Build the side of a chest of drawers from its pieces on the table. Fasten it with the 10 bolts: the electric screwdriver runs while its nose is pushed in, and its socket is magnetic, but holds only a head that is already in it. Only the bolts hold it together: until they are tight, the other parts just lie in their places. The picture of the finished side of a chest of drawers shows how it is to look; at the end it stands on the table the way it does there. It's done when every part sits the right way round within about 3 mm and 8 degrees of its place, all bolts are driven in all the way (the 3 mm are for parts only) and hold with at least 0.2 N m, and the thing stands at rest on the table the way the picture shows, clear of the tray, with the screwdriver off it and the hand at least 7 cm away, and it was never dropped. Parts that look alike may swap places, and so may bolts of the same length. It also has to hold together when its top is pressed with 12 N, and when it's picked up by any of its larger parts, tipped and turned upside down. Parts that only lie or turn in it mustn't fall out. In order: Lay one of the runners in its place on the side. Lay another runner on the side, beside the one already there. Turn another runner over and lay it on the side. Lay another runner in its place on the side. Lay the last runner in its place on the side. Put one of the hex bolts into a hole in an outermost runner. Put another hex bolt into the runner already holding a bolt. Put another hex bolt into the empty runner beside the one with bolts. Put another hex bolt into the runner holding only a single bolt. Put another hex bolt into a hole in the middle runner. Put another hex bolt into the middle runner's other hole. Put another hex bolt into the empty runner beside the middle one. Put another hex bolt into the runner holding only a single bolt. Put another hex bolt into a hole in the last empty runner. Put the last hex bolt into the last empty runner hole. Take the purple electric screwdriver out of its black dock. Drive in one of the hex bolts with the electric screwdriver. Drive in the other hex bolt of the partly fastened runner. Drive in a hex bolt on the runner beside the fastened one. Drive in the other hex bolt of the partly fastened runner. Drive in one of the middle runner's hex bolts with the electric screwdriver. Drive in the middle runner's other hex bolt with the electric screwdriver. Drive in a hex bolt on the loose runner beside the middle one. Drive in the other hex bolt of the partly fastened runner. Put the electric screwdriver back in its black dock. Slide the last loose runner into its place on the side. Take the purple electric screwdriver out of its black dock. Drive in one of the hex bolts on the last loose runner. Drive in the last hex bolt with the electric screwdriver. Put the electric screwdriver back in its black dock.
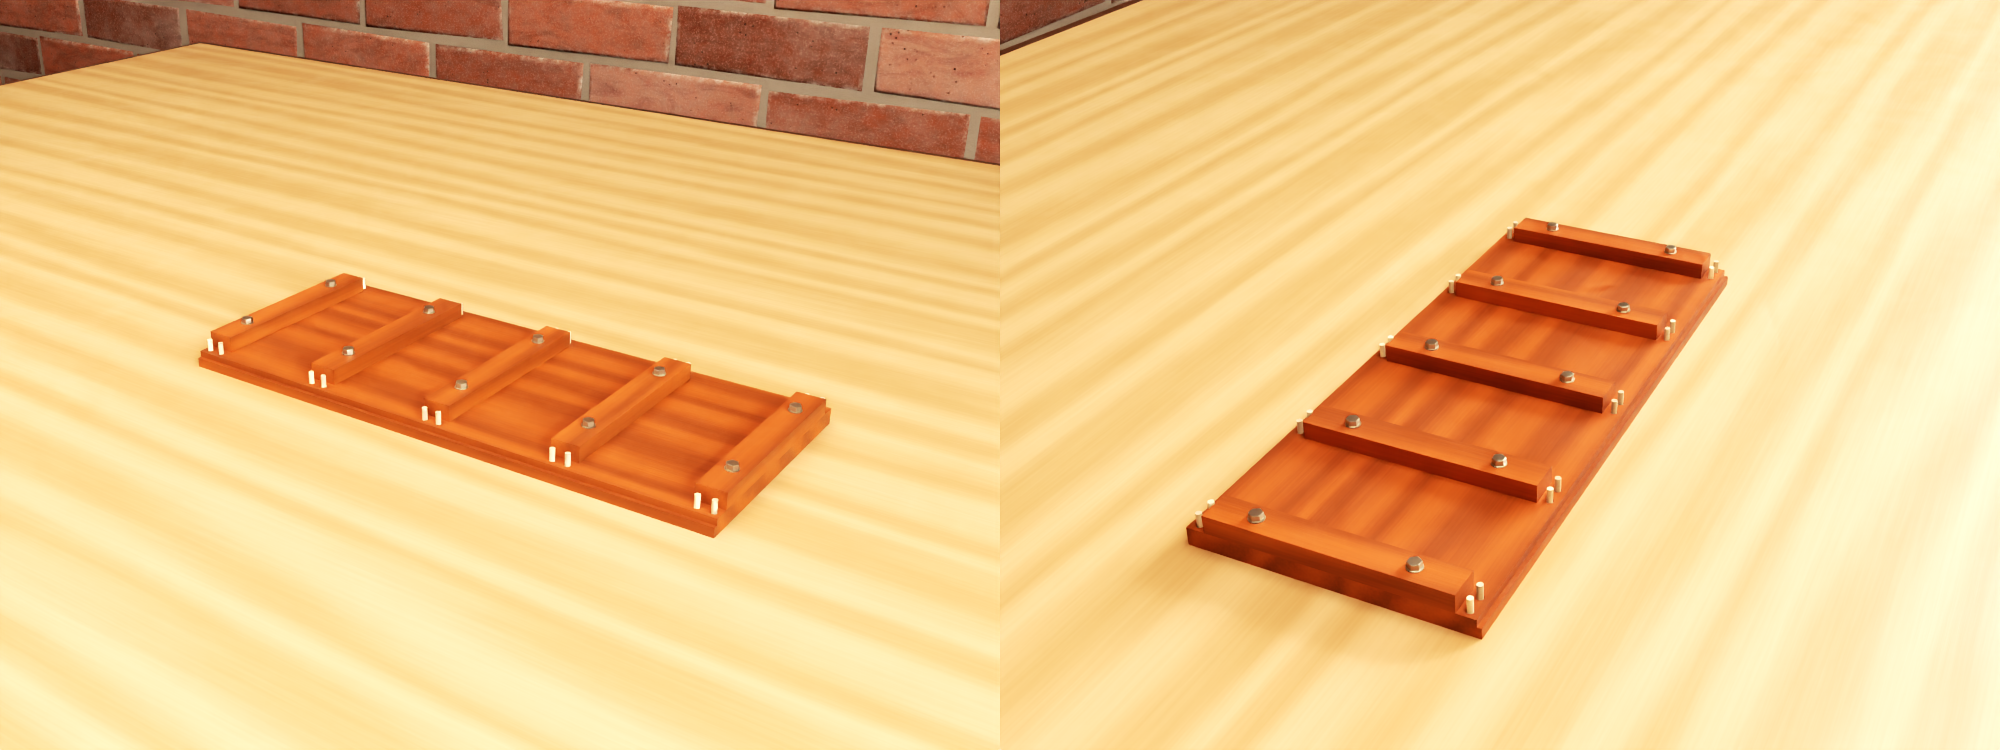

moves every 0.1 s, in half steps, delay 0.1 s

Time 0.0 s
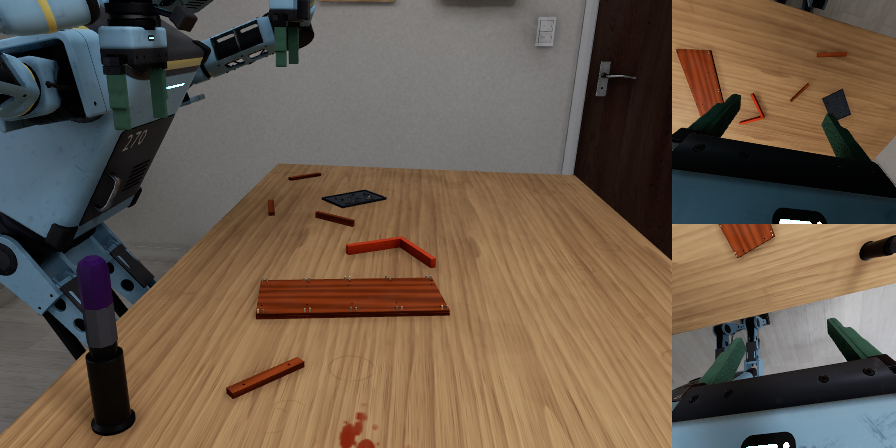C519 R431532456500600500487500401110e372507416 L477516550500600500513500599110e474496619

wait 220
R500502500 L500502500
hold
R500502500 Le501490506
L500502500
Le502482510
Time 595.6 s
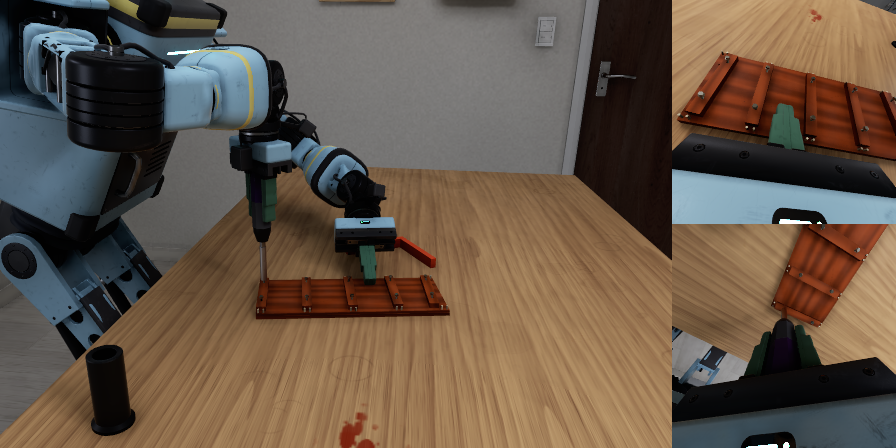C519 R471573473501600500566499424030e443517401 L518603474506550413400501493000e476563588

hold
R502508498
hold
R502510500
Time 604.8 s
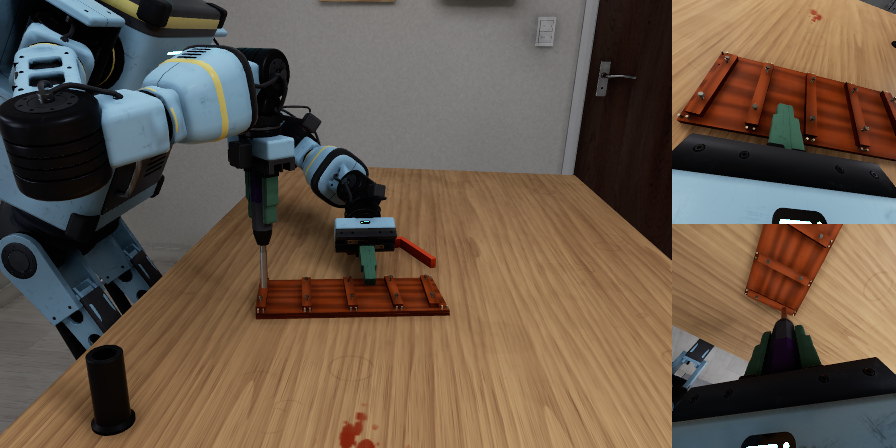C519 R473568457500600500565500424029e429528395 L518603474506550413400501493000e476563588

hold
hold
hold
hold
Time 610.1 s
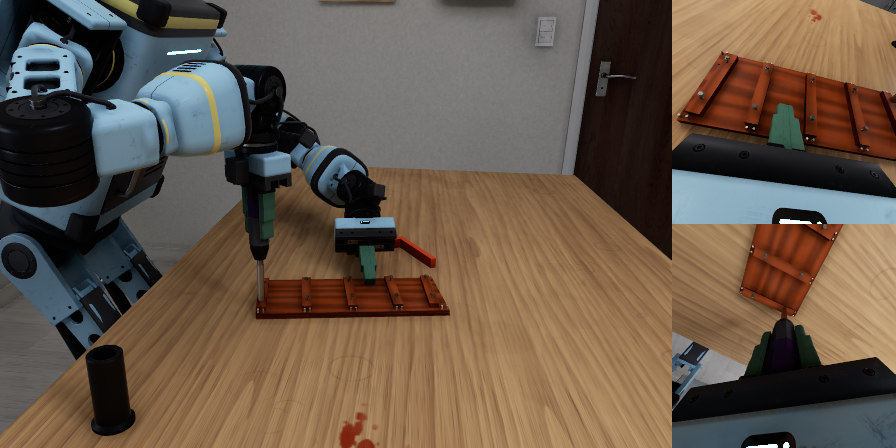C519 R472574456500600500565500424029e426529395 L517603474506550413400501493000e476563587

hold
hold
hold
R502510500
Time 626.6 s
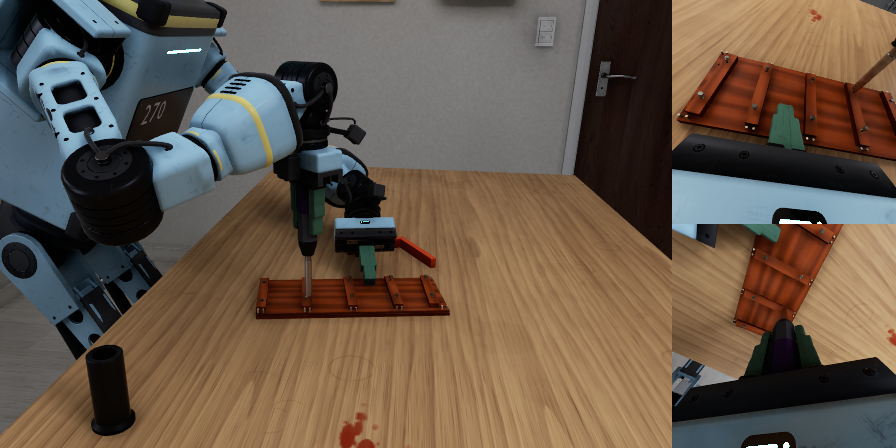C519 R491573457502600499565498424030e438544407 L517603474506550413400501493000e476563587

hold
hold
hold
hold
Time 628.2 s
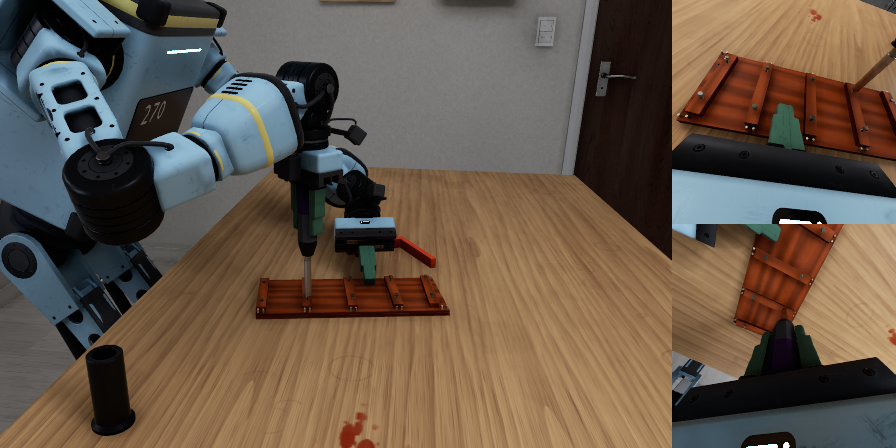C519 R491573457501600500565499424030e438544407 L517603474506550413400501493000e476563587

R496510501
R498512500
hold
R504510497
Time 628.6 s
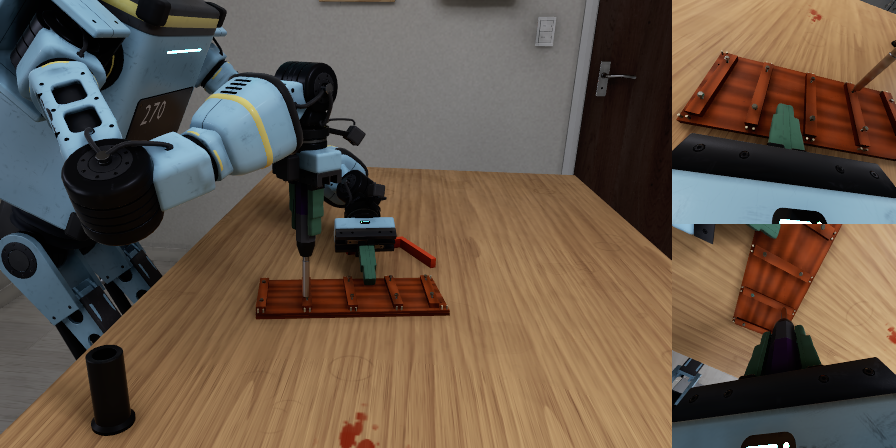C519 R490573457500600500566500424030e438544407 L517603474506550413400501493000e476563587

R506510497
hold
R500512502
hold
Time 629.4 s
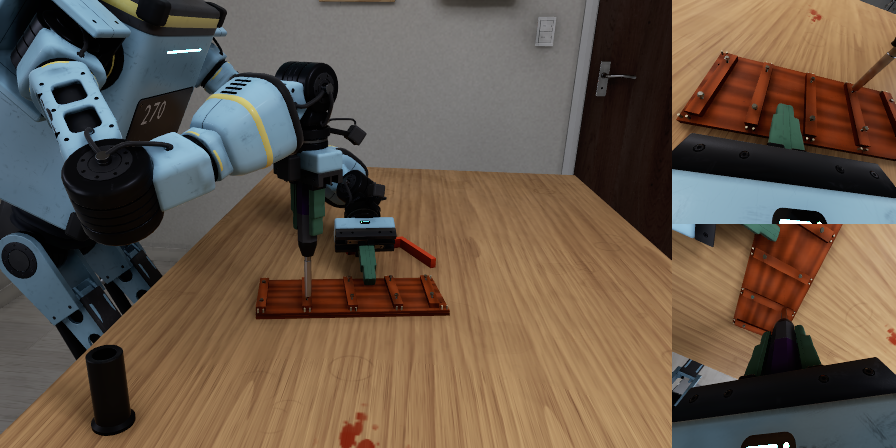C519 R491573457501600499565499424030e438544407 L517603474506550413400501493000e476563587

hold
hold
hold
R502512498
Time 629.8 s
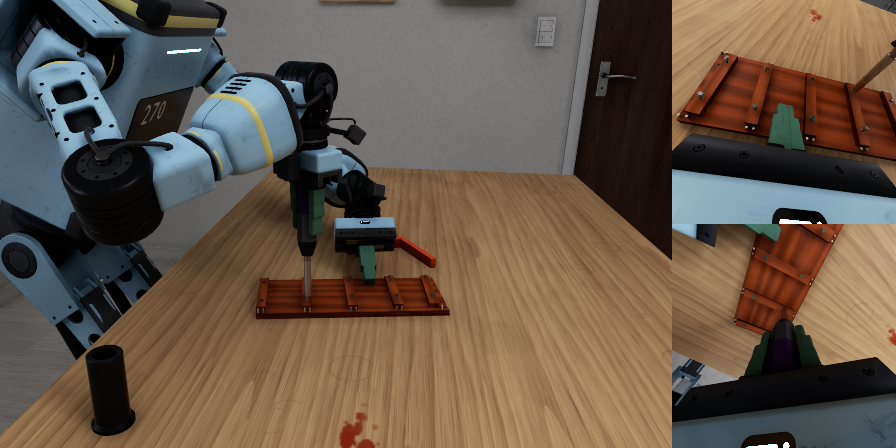C519 R491573457502600500565499424030e438544407 L517603474506550413400501493000e476563587

hold
hold
hold
R502512500
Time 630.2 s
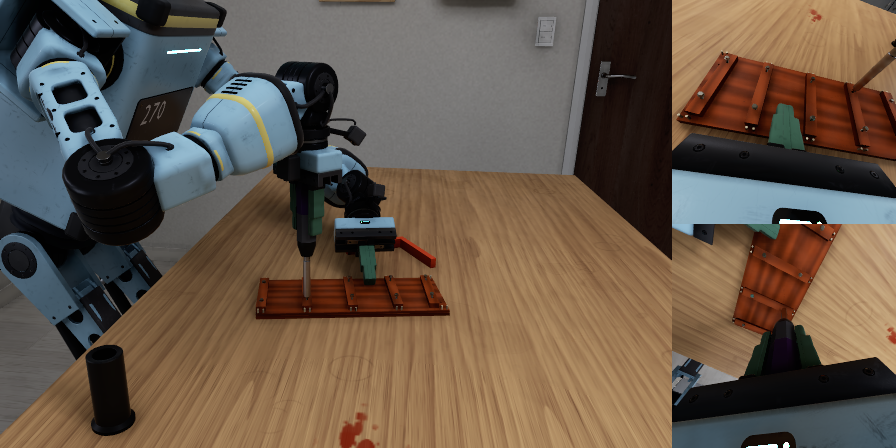C519 R491573457500600500565500424030e438544407 L517603474506550413400501493000e476563587

hold
hold
Re495520509
hold
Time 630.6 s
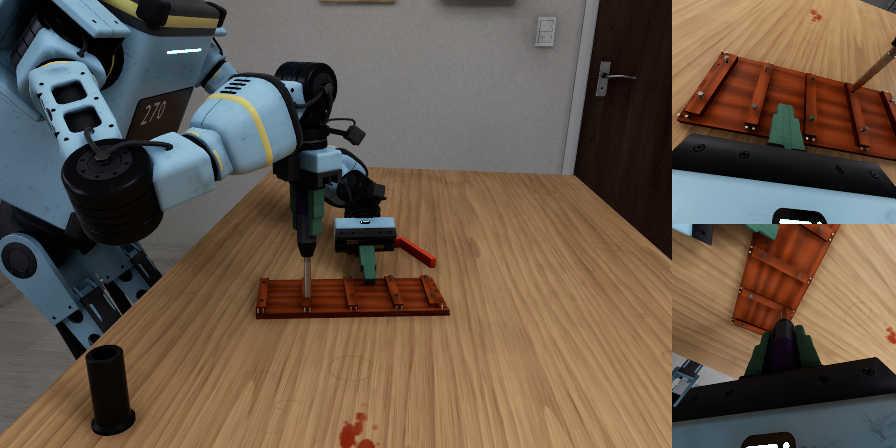C519 R490573457500600499565499424030e438545408 L517603474506550413400501493000e476563587

hold
hold
hold
hold
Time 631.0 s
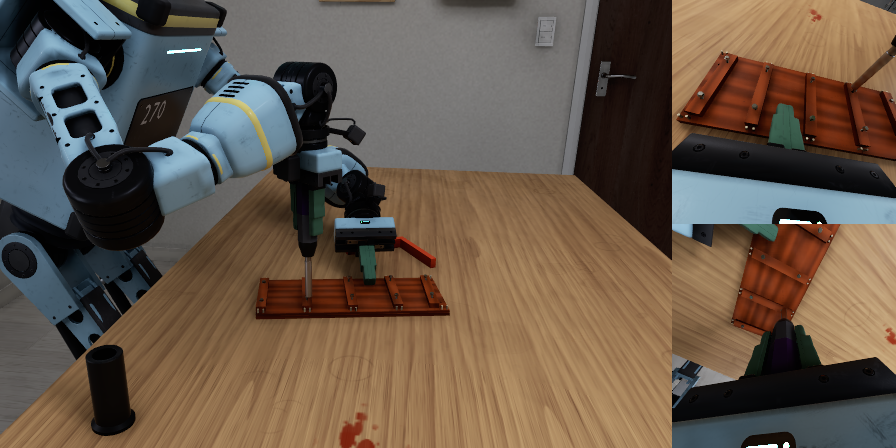C519 R491573456501600499565499424030e438546408 L517603474506550413400501493000e476563587

hold
hold
hold
hold
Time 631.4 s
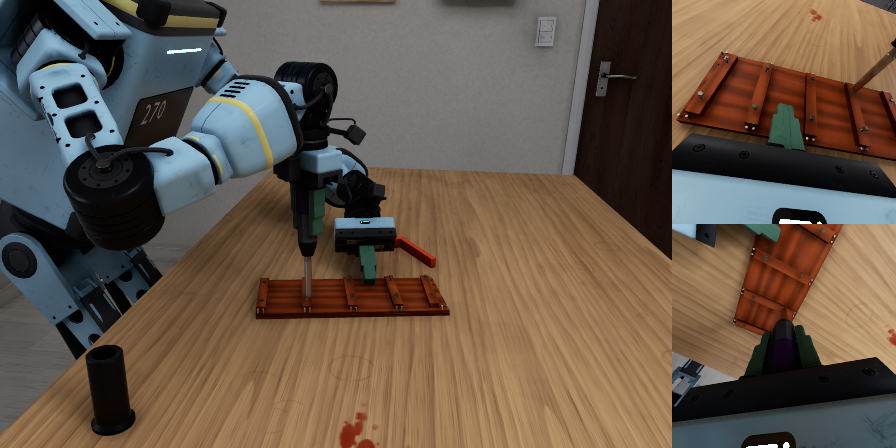C519 R491573457502600499565498424030e438546408 L517603474506550413400501493000e476563587

hold
hold
hold
hold
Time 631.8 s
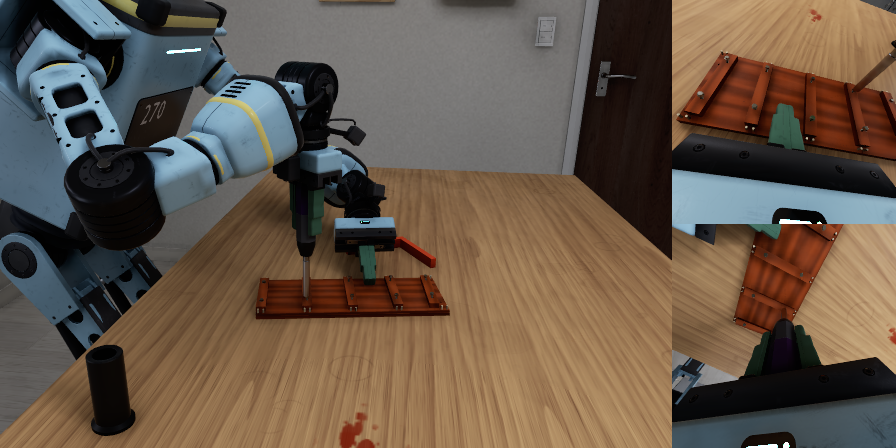C519 R491573457501600500565500424030e438546408 L517603474506550413400501493000e476563587

hold
hold
hold
hold
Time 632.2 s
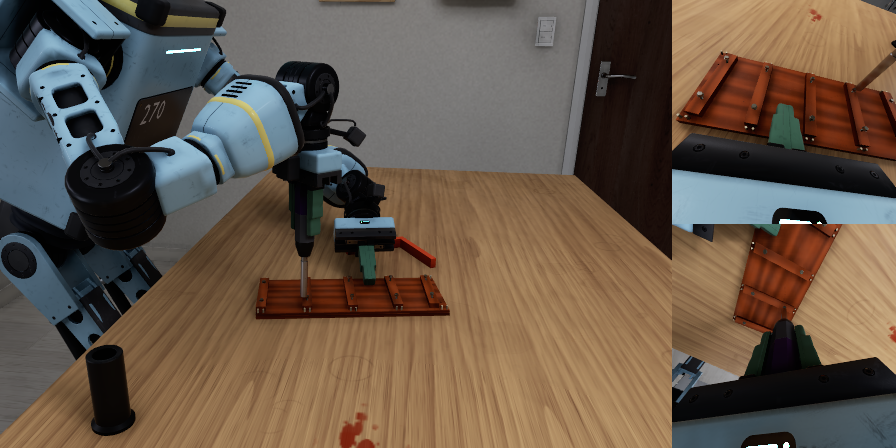C519 R490573457499600500566501424029e438546408 L517603474506550413400501493000e476563587

hold
hold
hold
hold
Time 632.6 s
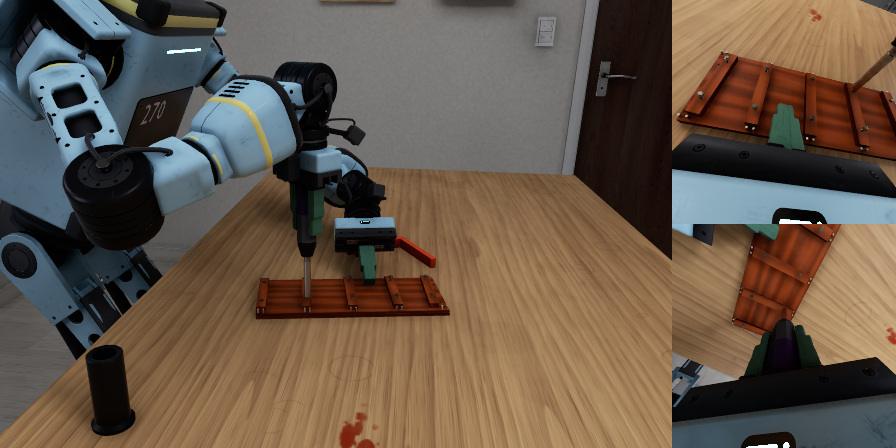C519 R490573457500600499565500424029e438546408 L517603474506550413400501493000e476563587

hold
hold
hold
hold
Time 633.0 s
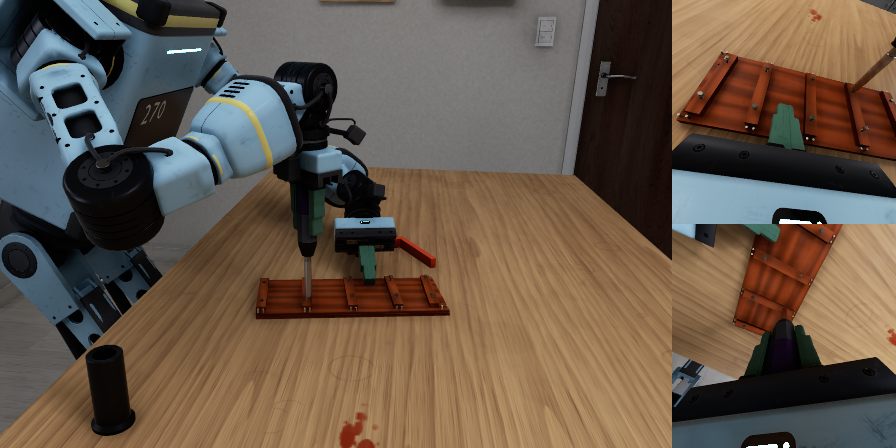C519 R491573457501600499565499424029e438546408 L517603474506550413400501493000e476563587

hold
hold
hold
hold
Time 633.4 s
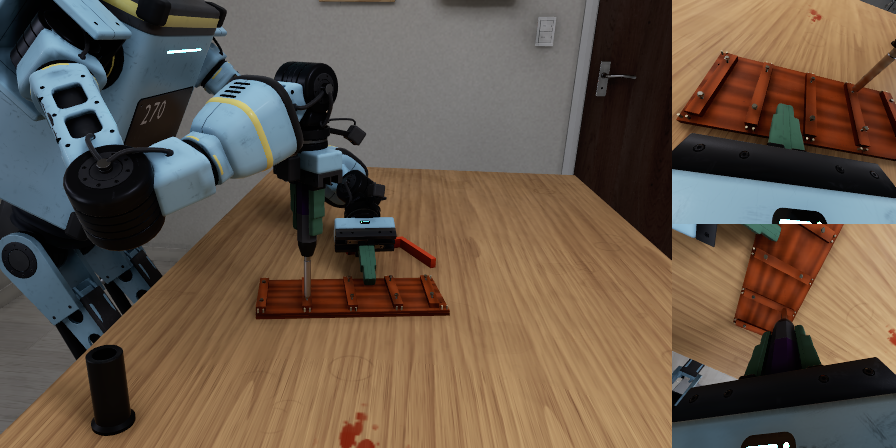C519 R491573457501600500565499424029e438546408 L517603474506550413400501493000e476563587

hold
hold
hold
hold
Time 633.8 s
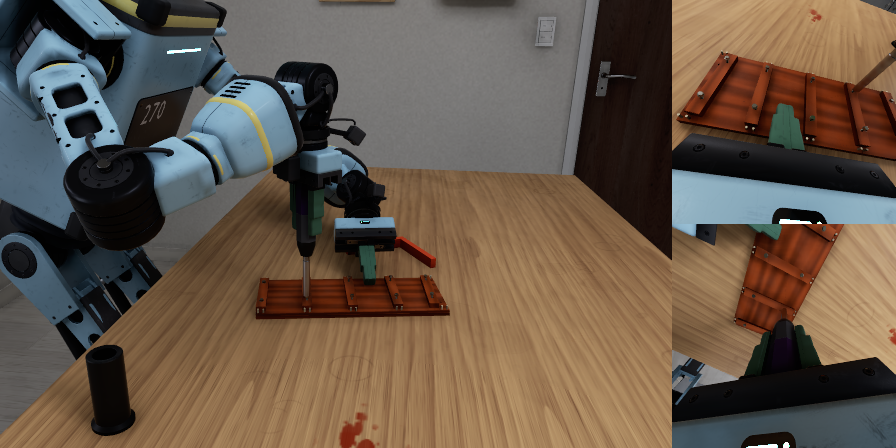C519 R491573457501600501565500424029e438546408 L517603474506550413400501493000e476563587

hold
hold
hold
hold
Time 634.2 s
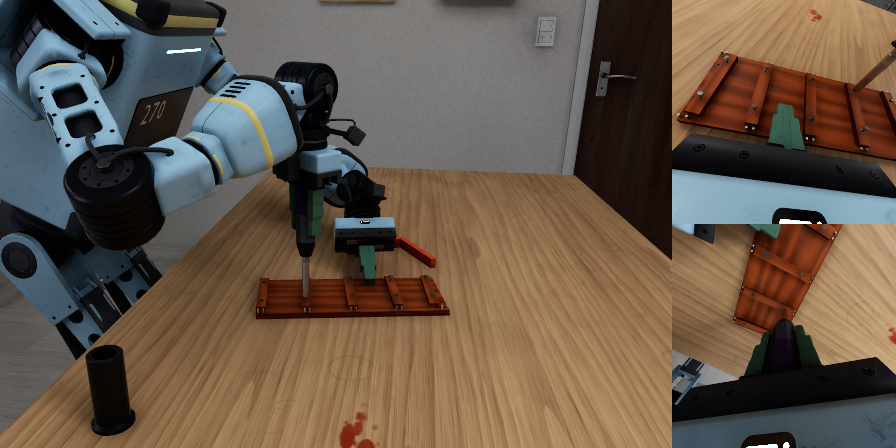C519 R491573457500600501566500424029e438546408 L517603474506550413400501493000e476563587

R504510497
hold
R500512502
hold
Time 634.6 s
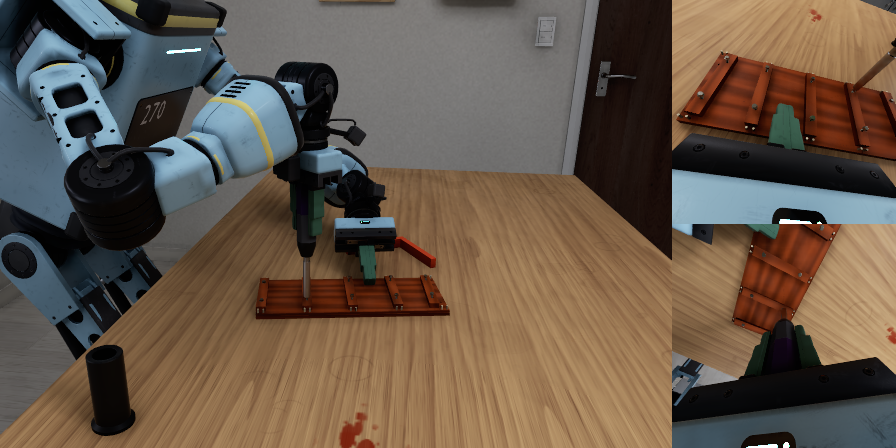C519 R491573457500600500566500424029e438546408 L517603474506550413400501493000e476563587

R500510498
hold
R499512494
R504512497
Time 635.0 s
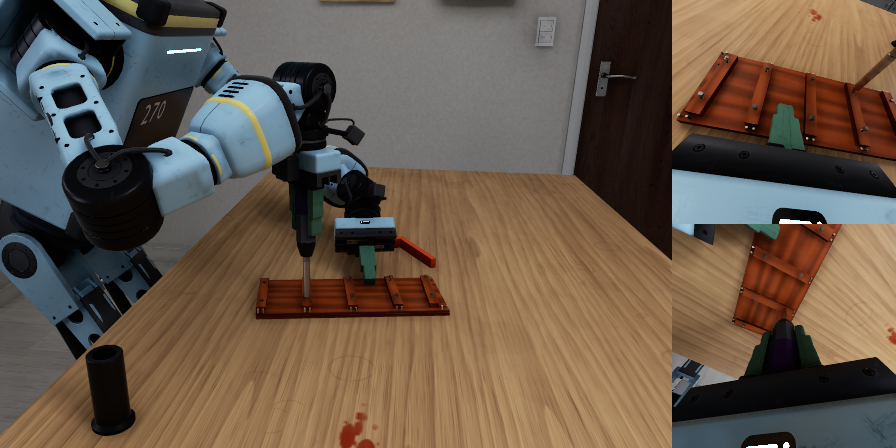C519 R490573457500600500566500425029e438546408 L517603474506550413400501493000e476563587

R508510499
hold
hold
R500512500
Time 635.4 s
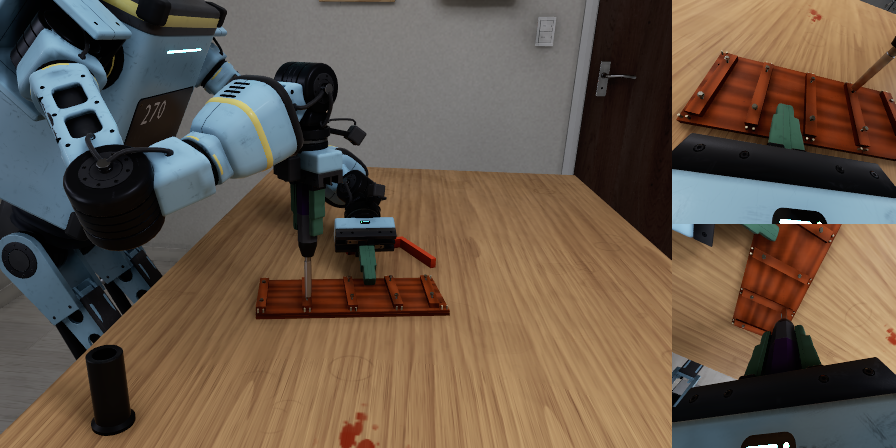C519 R491573457500600499565499424029e438546408 L517603474506550413400501493000e476563587

hold
R502510502
hold
R501512496
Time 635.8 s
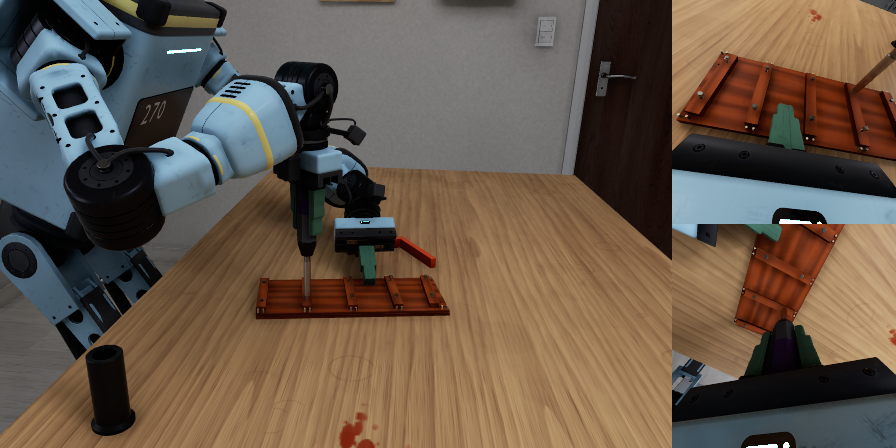C519 R491573457501600500565499424029e438546408 L517603474506550413400501493000e476563587

hold
hold
R502510502
hold
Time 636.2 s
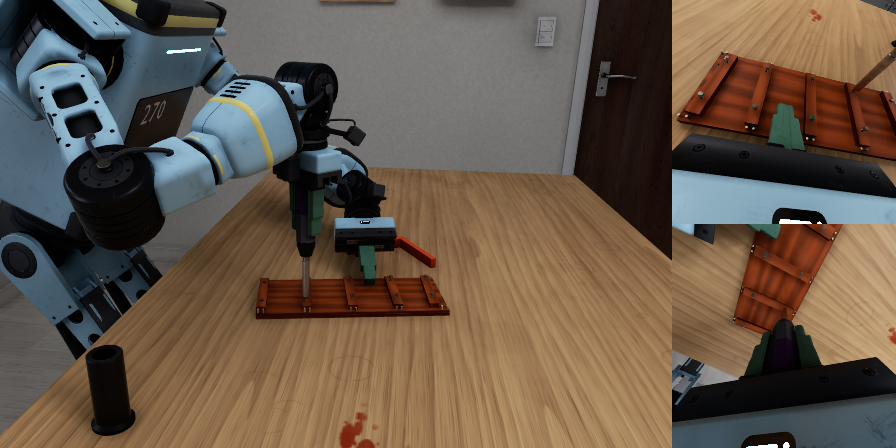C519 R491573457500600501566500424029e438546408 L517603474506550413400501493000e476563587

hold
hold
hold
hold
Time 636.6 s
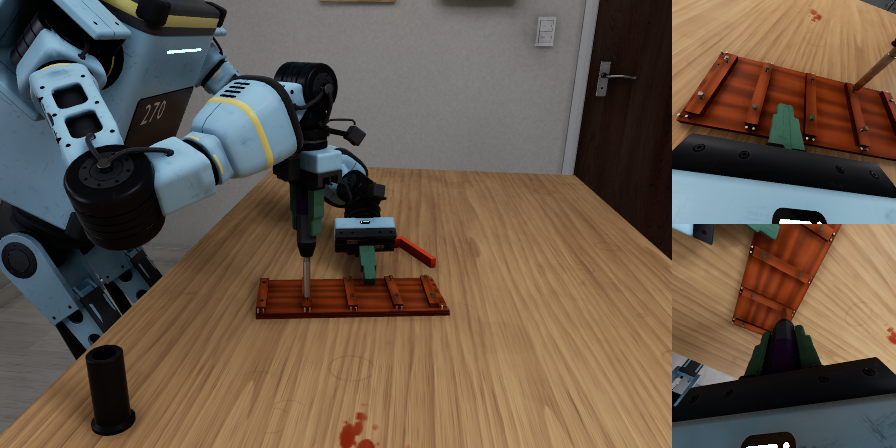C519 R490573457500600500566500424029e438546408 L517603474506550413400501493000e476563587

hold
hold
Re497514505
hold
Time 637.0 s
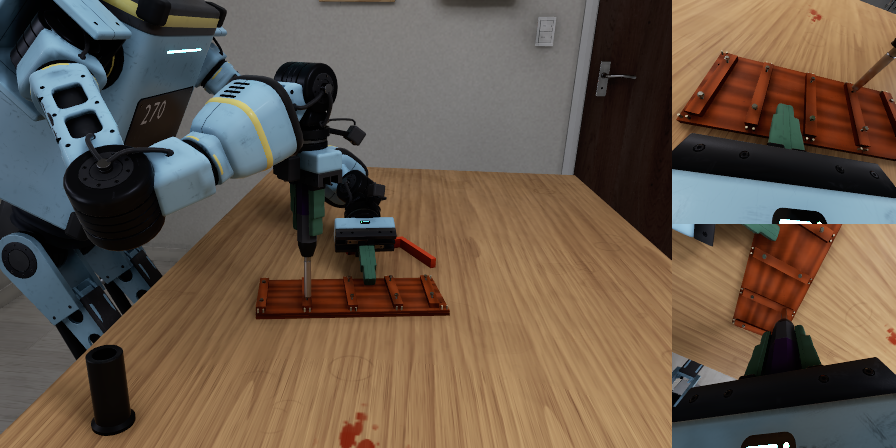C519 R490573457500600499565500424029e438547408 L517603474506550413400501493000e476563587

hold
hold
hold
hold
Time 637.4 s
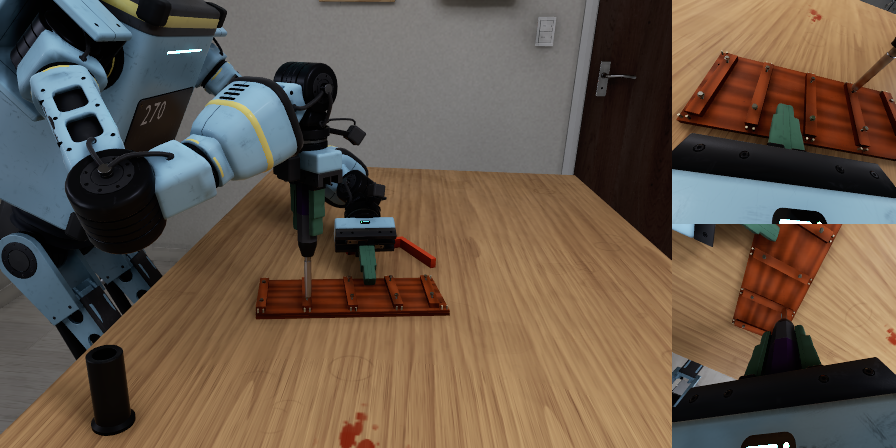C519 R491573457501600499565499424029e438548409 L517603474506550413400501493000e476563587

hold
hold
hold
hold
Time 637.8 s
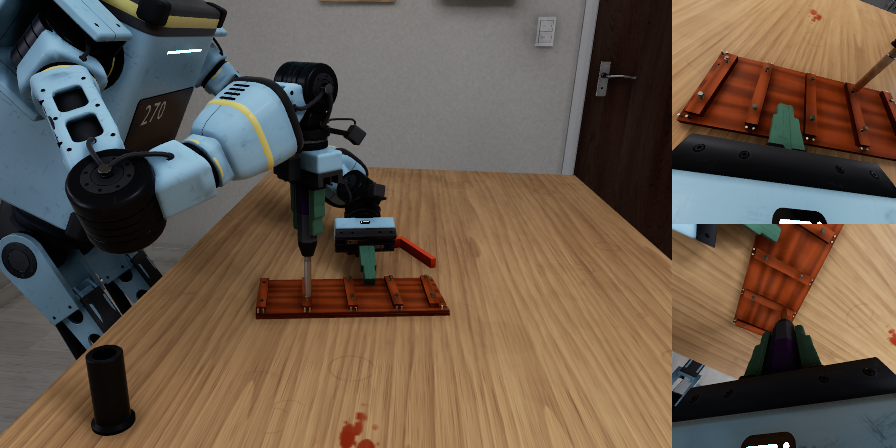C519 R491573457501600500565499424029e438548409 L517603474506550413400501493000e476563587

hold
hold
hold
hold
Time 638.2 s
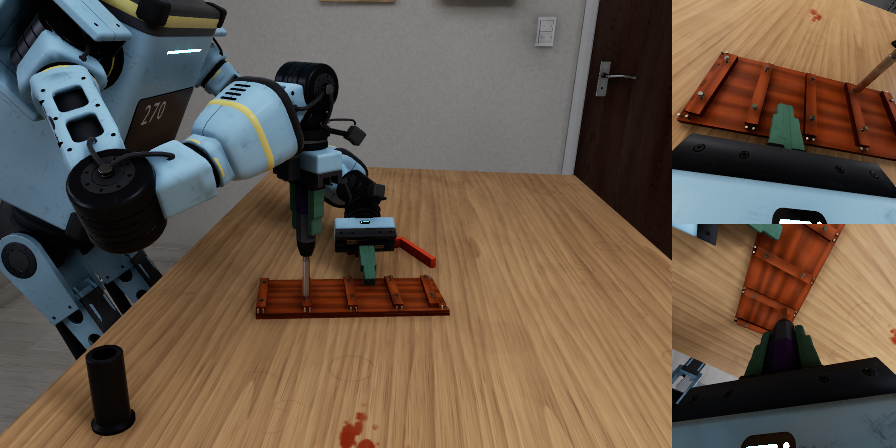C519 R491573457501600501565500424029e438548409 L517603474506550413400501493000e476563587

hold
hold
hold
hold
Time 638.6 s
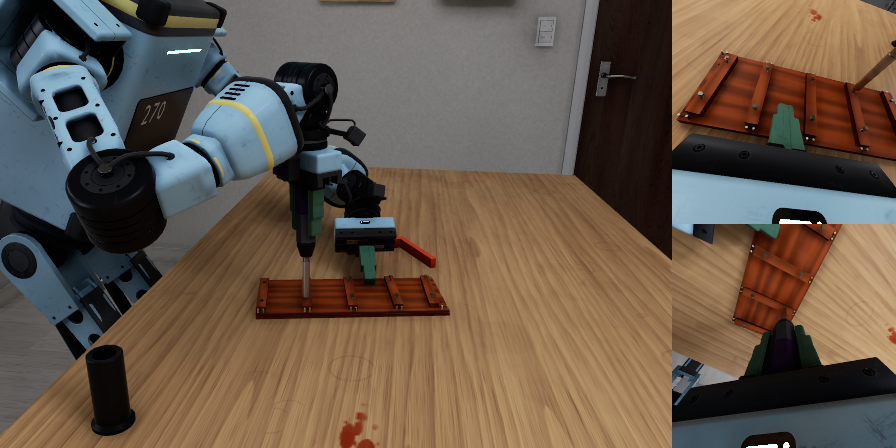C519 R490573457500600500566500424029e438548409 L517603474506550413400501493000e476563587

hold
hold
hold
hold
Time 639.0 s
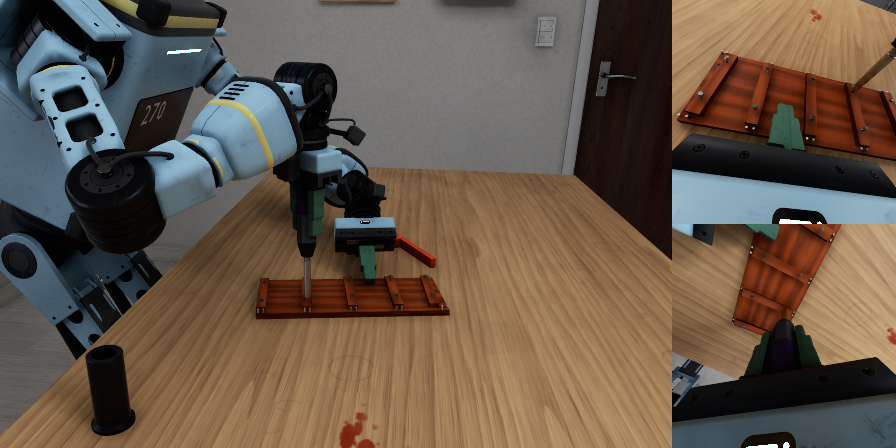C519 R491573457500600500565500424029e438548409 L517603474506550413400501493000e476563587

hold
hold
hold
hold
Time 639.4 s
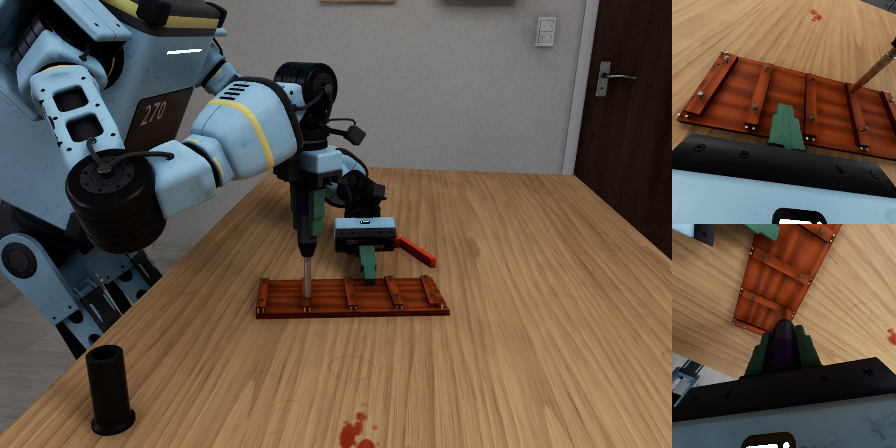C519 R491573457500600499565499424029e438548409 L517603474506550413400501493000e476563587

hold
R504510499
hold
hold
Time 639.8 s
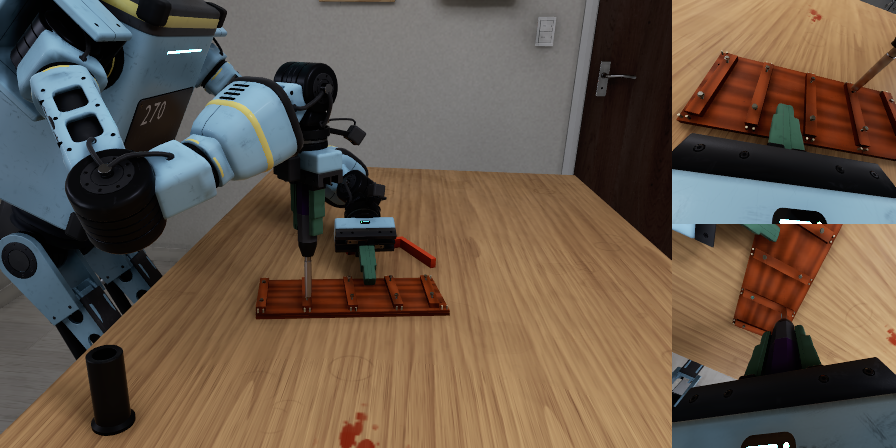C519 R491573457501600499565499424029e438548409 L517603474506550413400501493000e476563587

hold
hold
hold
hold
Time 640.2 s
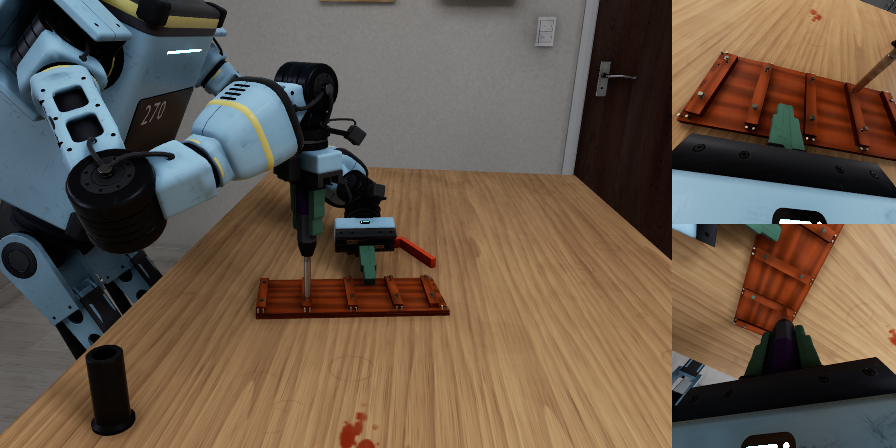C519 R491573457501600500565499424029e438548409 L517603474506550413400501493000e476563587

hold
hold
hold
R503512495
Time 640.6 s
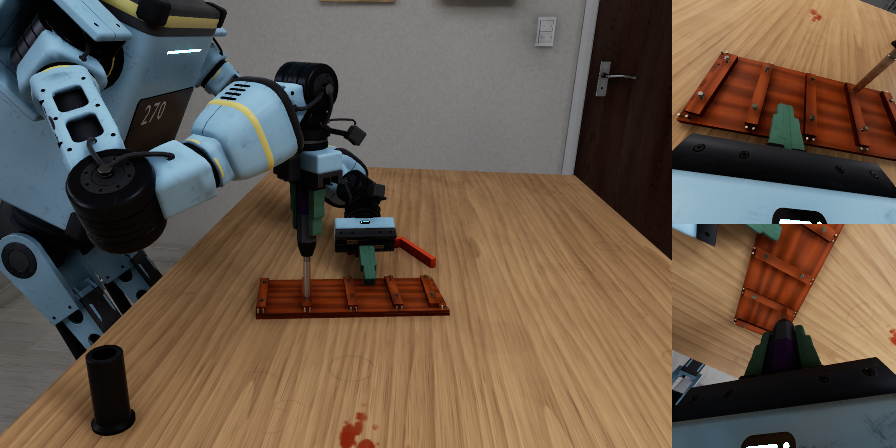C519 R491573457501600500565499424029e438548409 L517603474506550413400501493000e476563587

R502512498
R502510502
R501510506
R500510502
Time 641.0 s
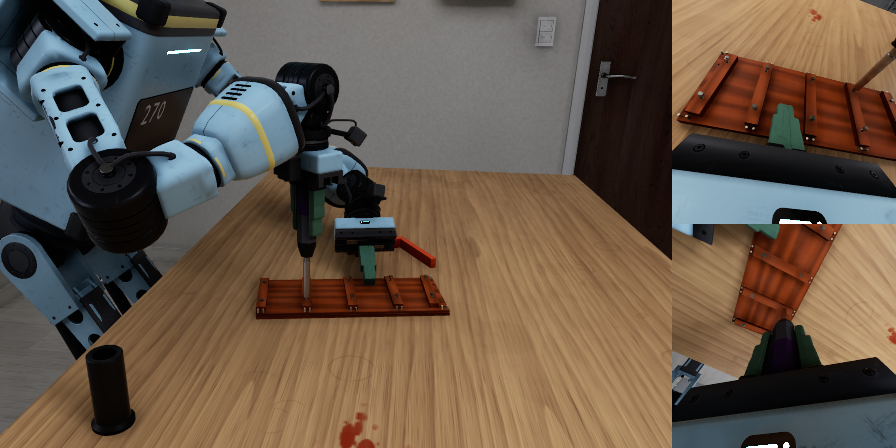C519 R491573457500600500565500424029e438548409 L517603474506550413400501493000e476563587

R499510496
R495512493
R499512496
R506512499
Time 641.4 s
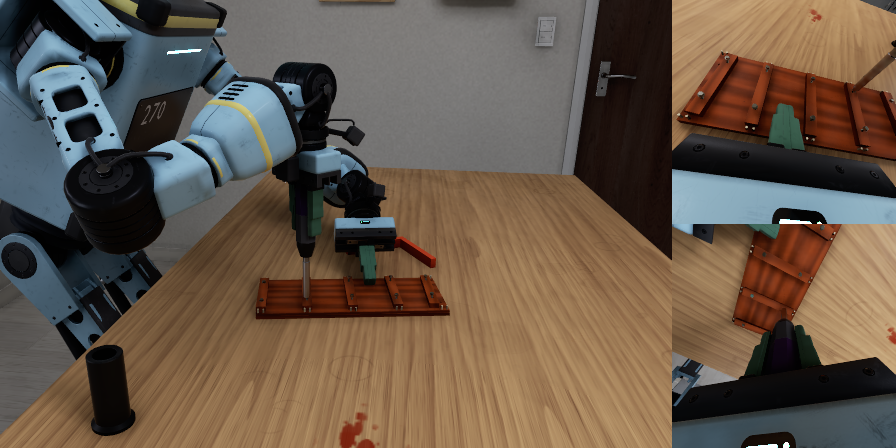C519 R490573457500600500566500425029e438548409 L517603474506550413400501493000e476563587

R510510500
R504510499
R498510500
hold
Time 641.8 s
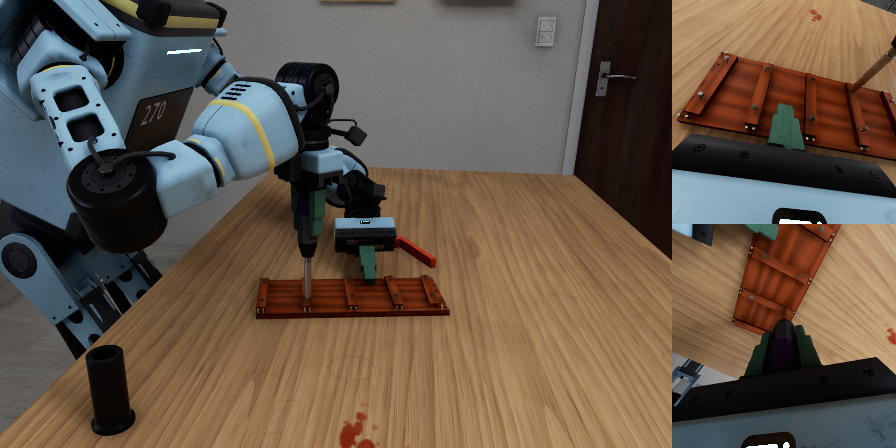C519 R491573457500600499565499424029e438548409 L517603474506550413400501493000e476563587

hold
R504512499
hold
hold
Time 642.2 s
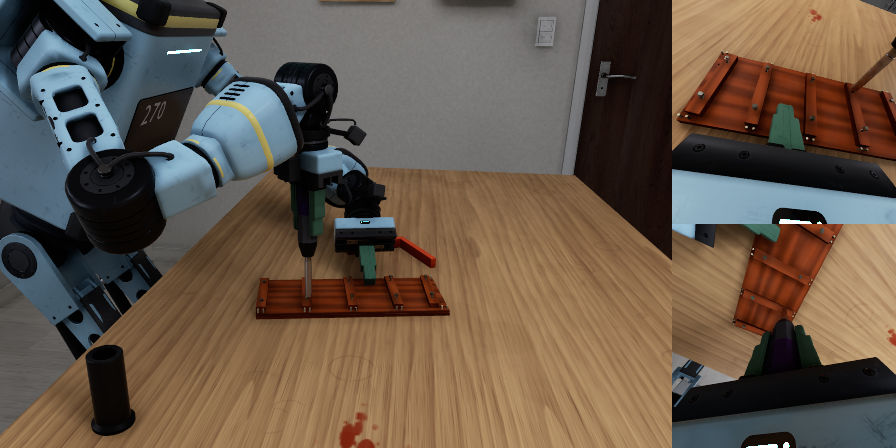C519 R491573457501600499565499424029e438548409 L517603474506550413400501493000e476563587

R500510500
hold
hold
hold
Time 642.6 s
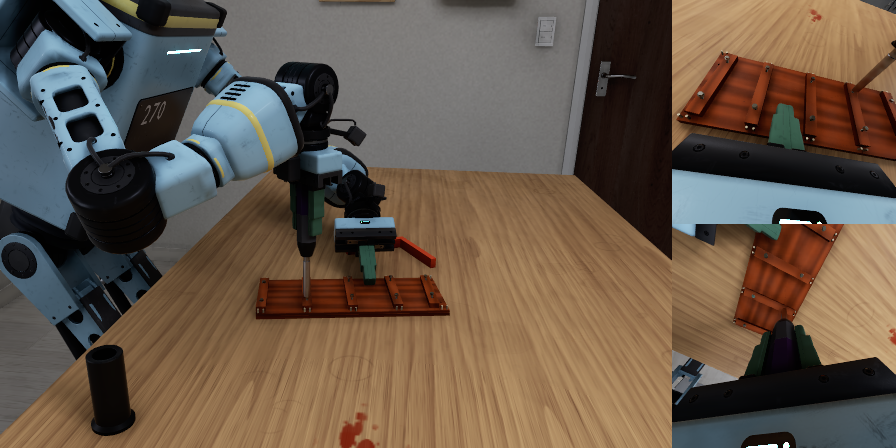C519 R491573457501600500565500424029e438548409 L517603474506550413400501493000e476563587

R500512498
hold
hold
hold
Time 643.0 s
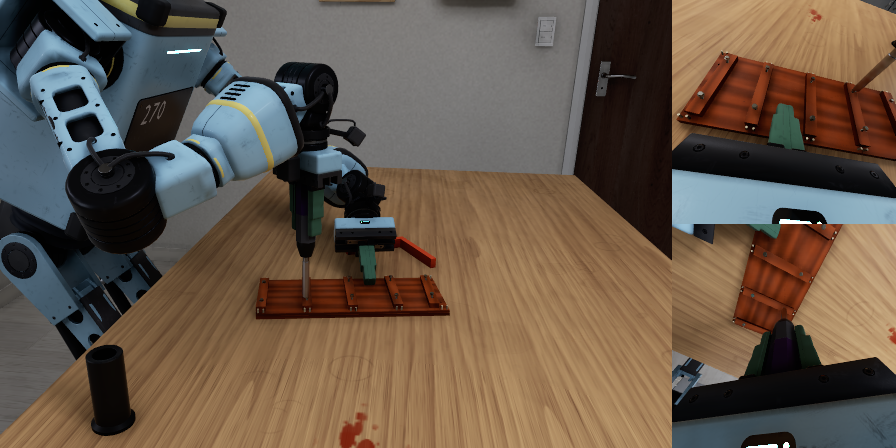C519 R491573457500600501566500424029e438548409 L517603474506550413400501493000e476563587

hold
Re497510505
hold
hold
